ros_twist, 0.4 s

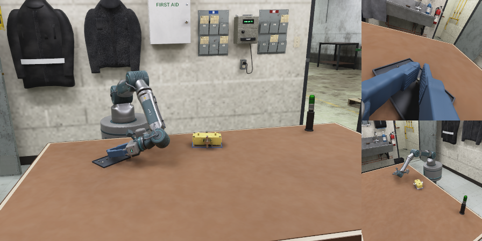R 588 271 33, 28 -91 -29, -96 -29 0, 6. Base. Camera 1638 1038 550, -89 -35 -28, -36 93 -2

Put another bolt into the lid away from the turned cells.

twist: {linear: {x: 0.000, y: 0.002, z: 0.030}, angular: {x: 0.00, y: 0.00, z: 0.00}}
gripper: {position: 0.000}
cmd_vel: {linear: {x: 0.000, y: 0.000}, angular: {z: 0.000}}
